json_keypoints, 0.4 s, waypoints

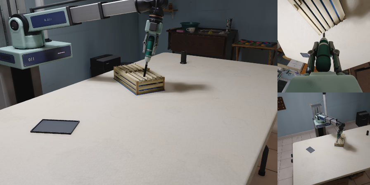R 757 155 207, -8 -24 -97, 90 40 -17, 30. Base. Camera 1405 -873 449, -53 77 -35, 82 57 -1
{"arm": {"points": [766.6, 183.3, 323.0, 734.5, 144.7, 211.2, 779.3, 164.9, 202.5]}, "base": [0.0, 0.0, 0.000]}

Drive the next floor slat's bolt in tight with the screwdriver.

{"arm": {"points": [761.7, 164.5, 332.6, 749.0, 149.4, 213.8, 767.4, 158.0, 212.4]}}
